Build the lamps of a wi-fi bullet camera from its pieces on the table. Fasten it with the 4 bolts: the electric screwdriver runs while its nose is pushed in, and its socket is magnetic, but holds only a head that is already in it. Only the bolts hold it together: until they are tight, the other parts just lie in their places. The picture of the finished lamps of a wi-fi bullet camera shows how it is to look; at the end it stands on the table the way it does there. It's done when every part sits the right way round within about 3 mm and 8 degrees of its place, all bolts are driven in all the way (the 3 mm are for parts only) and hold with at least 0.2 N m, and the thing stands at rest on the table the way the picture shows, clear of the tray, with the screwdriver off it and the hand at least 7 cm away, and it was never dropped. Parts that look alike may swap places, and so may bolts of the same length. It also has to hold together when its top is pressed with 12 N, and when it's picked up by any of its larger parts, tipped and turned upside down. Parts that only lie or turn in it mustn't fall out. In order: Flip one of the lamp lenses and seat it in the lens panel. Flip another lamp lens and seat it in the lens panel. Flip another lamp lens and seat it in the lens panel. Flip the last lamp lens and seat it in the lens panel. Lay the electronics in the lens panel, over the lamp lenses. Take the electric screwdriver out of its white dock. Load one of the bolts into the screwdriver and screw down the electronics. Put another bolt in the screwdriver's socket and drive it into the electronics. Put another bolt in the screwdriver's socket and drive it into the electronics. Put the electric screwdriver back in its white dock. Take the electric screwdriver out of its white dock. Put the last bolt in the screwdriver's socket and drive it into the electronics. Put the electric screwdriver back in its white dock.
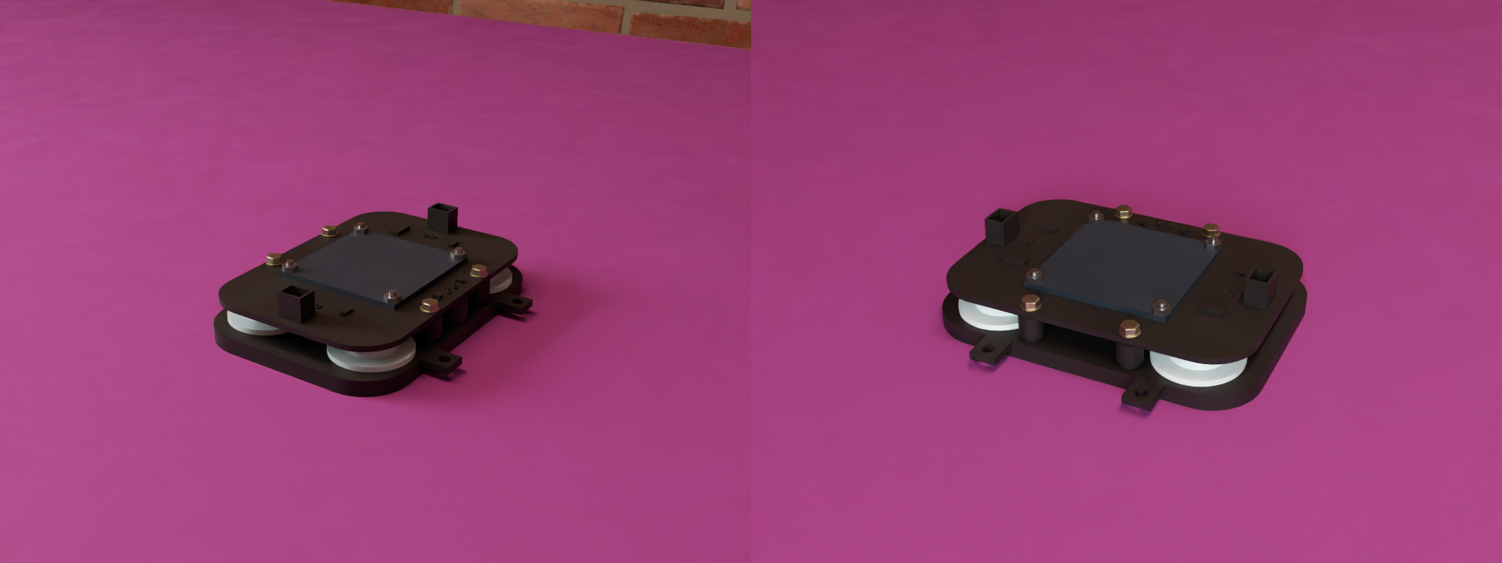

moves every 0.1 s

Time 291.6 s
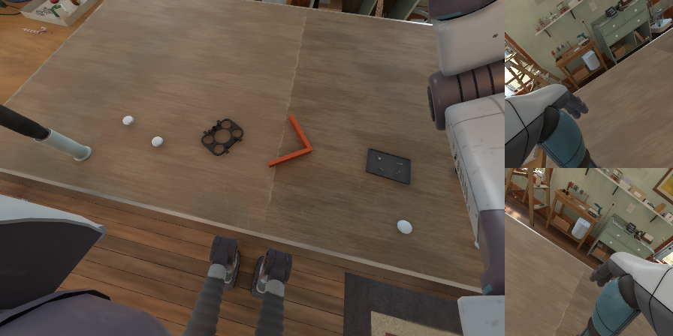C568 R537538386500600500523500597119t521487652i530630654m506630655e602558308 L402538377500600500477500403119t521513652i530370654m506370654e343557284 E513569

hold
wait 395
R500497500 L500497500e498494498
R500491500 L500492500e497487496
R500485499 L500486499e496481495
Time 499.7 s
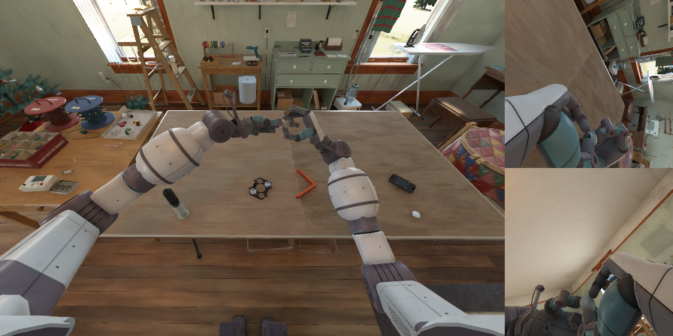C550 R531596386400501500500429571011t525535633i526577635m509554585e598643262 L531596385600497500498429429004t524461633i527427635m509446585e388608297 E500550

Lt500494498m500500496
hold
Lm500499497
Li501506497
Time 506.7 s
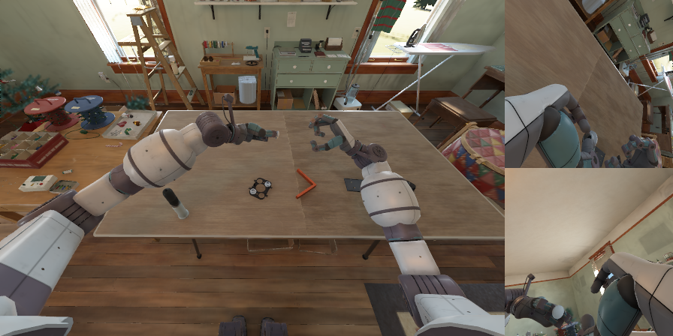C550 R560606379402521500486431570026t524526633i525590635m509554592e619635253 L524604376598519497511433426005t524462634i527428636m509444578e381604295 E500550

R545522484500499487500 L495521477503504519500
R544523483500500487500e531481482 L496522477503504519500
R542523482500500486500 L496522477503504519500
R542521483500499486500 L496522477503504519500e501489509
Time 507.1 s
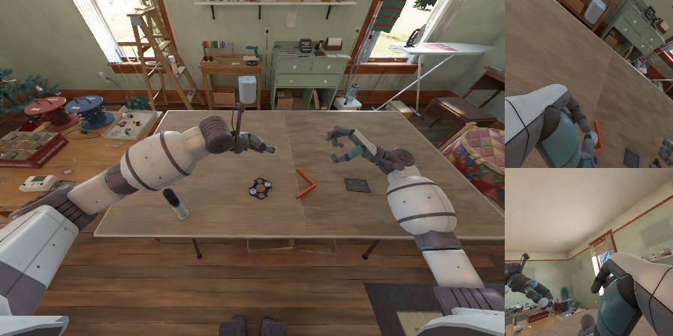C550 R579617372408539501473434570026t524526633i525590635m509554592e632628245 L522615366589545494524442422005t524462634i527428636m509444578e380600297 E500550

R541521484499499487500 L496523478503503519500
R542520485499500487500 L496522481503503519500
R543521484500500486500 L496524486502504519500
R542520484500499486500e523478487 L495525497502504519500
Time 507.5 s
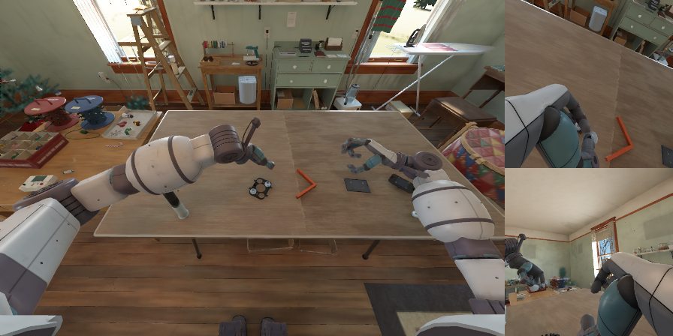C550 R598626365417556501461441571026t524526633i525590635m509554592e642620238 L519626358573568493535453419005t524462634i527428635m509444578e382597301 E500550

R540520485500499486500 L496528507503504519500
R542522485500500486500 L496531514503504518500e519494519
R544523484499500486500 L496533517503503518500
R545520484499500486500 L497531519503503519500
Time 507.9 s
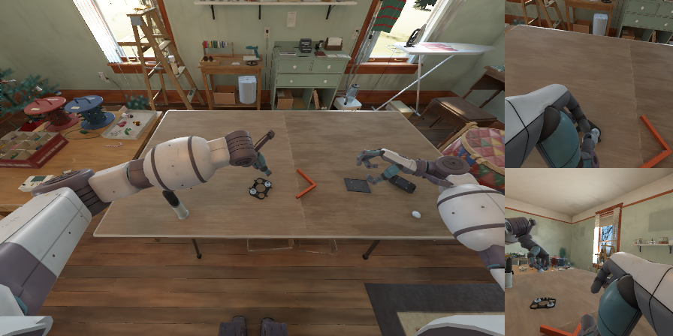C550 R616636358430572500450451571026t524526633i525590635m509554592e650612232 L516639362552585493541467415005t524462634i527428635m509444578e389595307 E500550

R545516485500499486500e517477491 L498530519504503519500e527495519
R545515484500499486500 L499530519504503519500
R545516483499500486500 L499531519503503519500
R545518482499500486500 L498532520503503518500
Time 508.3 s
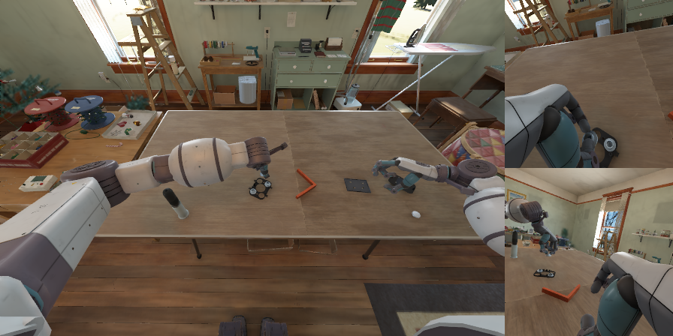C550 R636644351446584500441462571026t524526633i525590635m509554592e656603228 L514653371527596495544483412005t524462634i527428635m509444578e401594315 E500550

R545518482500500486500e513480489 L498532519504503517500e529498514
R543519482500500485500 L497532516504503516500
R543518482500500485500 L497529512503502513500
R544517482500500486500 L497529507502501508500
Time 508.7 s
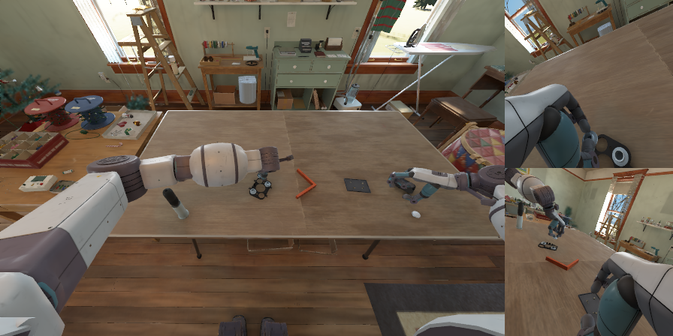C550 R656653343464593500434475571026t524526633i525590635m509554592e661596223 L511667378504600498542497409005t524462634i527428635m509444578e411595320 E500550

R545516483500500486500 L498526503501500504500e510507500
R545517484499500485500 L499521501
R545520484499500485500e507486495 L500514501
R542521484500500486500 L500509500t500493497
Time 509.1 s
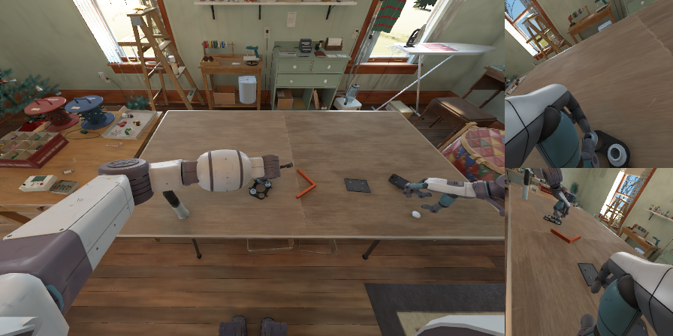C550 R677661336484599500430489571026t524526633i525590635m509554592e663591220 L511676379500600499542499409005t524462634i527428635m509444578e414598319 E500550

R537522484500500487500
R528523487500500490500
R520524492500500493500
R510523496500500495500 L500501500
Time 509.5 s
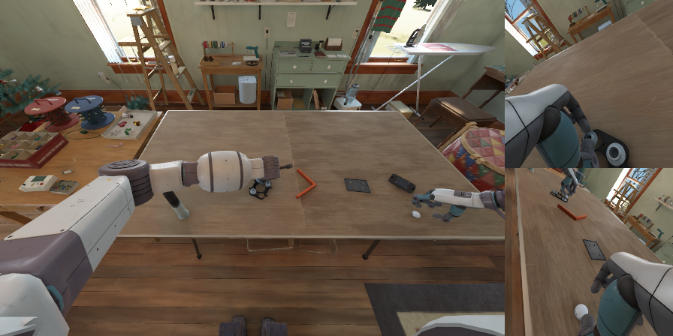C550 R690671330498600500430499571026t524526633i525590635m509554592e663591219 L511677379500600499542499409005t524461634i527428636m509444578e414598319 E500550

R504519500 Lt501493497
R501511501
hold
hold
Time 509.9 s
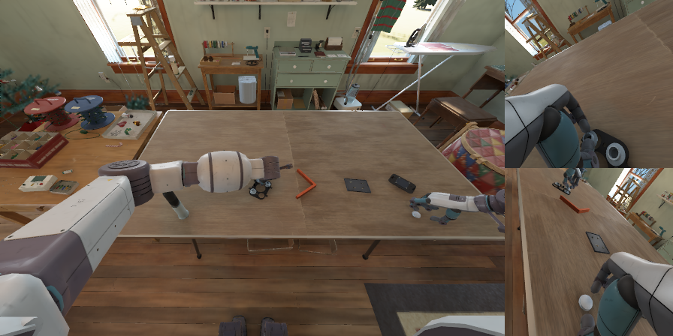C550 R691676330501600500430500571026t524526633i525590635m509554592e662593220 L511677379500600499542499409005t524461634i527428636m509444578e414598319 E500550

Li501505498
hold
hold
hold
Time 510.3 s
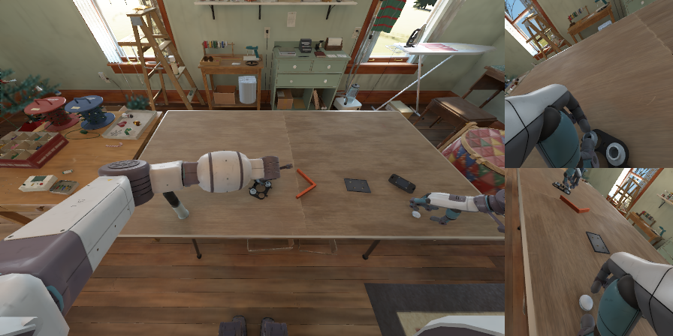C550 R691676330501600500430501571026t524526633i525590635m509554592e662593220 L511677379500600499542499409005t524461633i527428636m509444578e414598319 E500550

Lt501494497i501506497
hold
hold
hold
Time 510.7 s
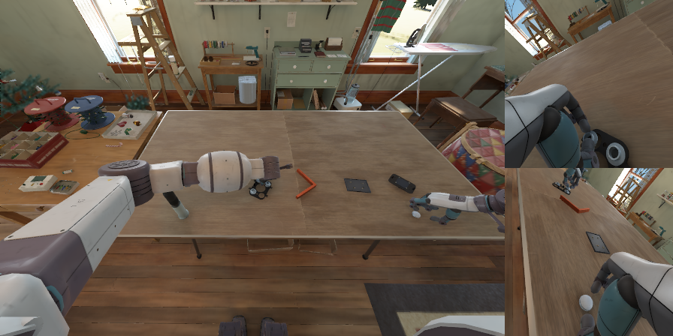C550 R691676330501600500430501571026t524526633i525590635m509554592e662593220 L511677379500600499542499409005t524461633i527428636m509444578e414598319 E500550

hold
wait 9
L501501500501500499500
L501503501502500499500
L501505502503500498500
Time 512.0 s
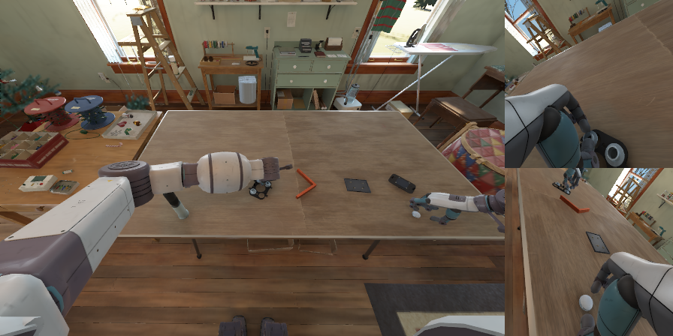C550 R691676330501600500430501571026t524526633i525590635m509554592e662593220 L511678380501600501542500409005t524461633i527428636m509444578e414599318 E500550

L501505502
L500503501501500499500
hold
hold
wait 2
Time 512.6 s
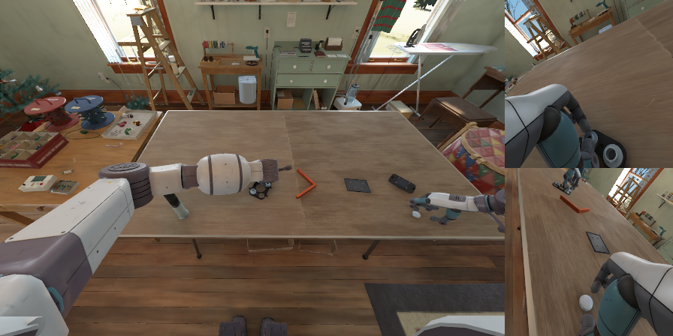C550 R691676330501600500430501571026t524526633i525590635m509554592e662593220 L511679380503600503542501409005t524461633i527428636m509444578e414600318 E500550

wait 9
L500501500
L501502500
L501503499
hold
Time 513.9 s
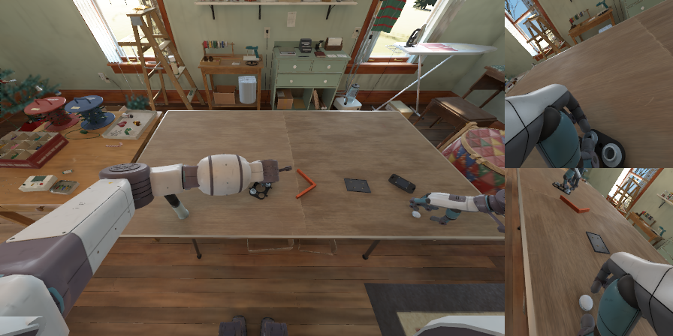C550 R691676330501600500430501571026t524526633i525590635m509554592e662593220 L511680380503600503542501409005t524461633i527428636m509444578e414600318 E500550

L500502499
L500501500
hold
hold
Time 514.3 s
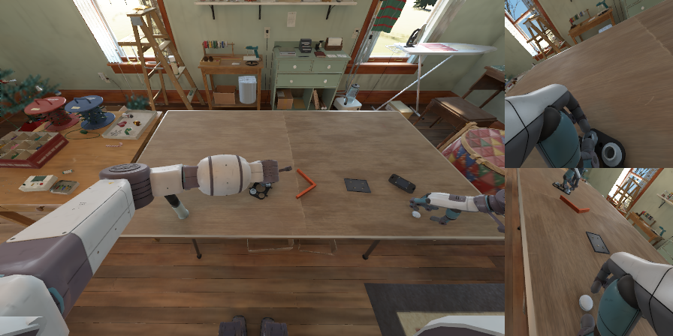C550 R691676330501600500430501571026t524526633i525590635m509554592e662593220 L511680380503600503542501409005t524461633i527428636m509444578e414600317 E500550

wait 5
Lt501494498
hold
hold
hold
hold
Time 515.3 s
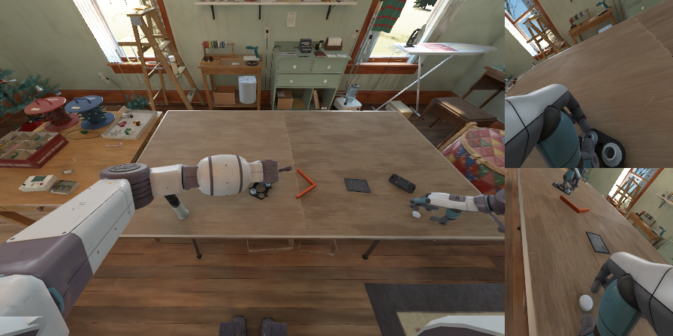C550 R691676330501600500430501571026t524526633i525590635m509554592e662593220 L511680380503600503542501409005t524461633i527428636m509444578e414600317 E500550

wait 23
Li501506496
hold
hold
Li501506497
